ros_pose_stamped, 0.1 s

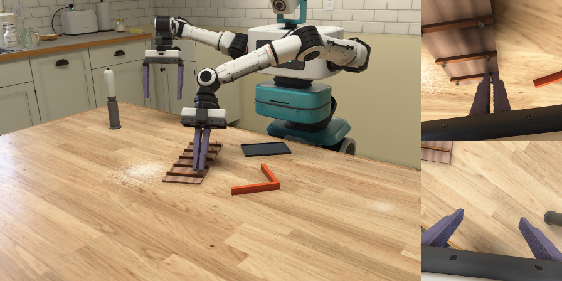R 425 -328 889, 22 11 -97, 45 -89 0, 117. L 671 67 794, 51 25 -82, -45 89 -1, 6. Base. Camera 1455 799 1275, -71 -62 -35, -65 76 -3
right_pose: {position: {x: 0.4253, y: -0.3279, z: 0.8891}, orientation: {x: -0.965, y: -0.232, z: -0.118, w: 0.027}}
right_gripper: {position: 0.1165}
left_pose: {position: {x: 0.6710, y: 0.0665, z: 0.7943}, orientation: {x: -0.224, y: 0.928, z: 0.065, w: 0.290}}
left_gripper: {position: 0.0062}
base: {forward: 0.0000, left: 0.0000, turn_left: 0.000}

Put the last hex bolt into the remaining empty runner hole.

right_pose: {position: {x: 0.4252, y: -0.3278, z: 0.8890}, orientation: {x: -0.965, y: -0.232, z: -0.118, w: 0.027}}
left_pose: {position: {x: 0.6710, y: 0.0665, z: 0.7926}, orientation: {x: -0.224, y: 0.928, z: 0.065, w: 0.290}}
left_gripper: {position: 0.0034}
base: {forward: -0.0003, left: 0.0000, turn_left: 0.000}
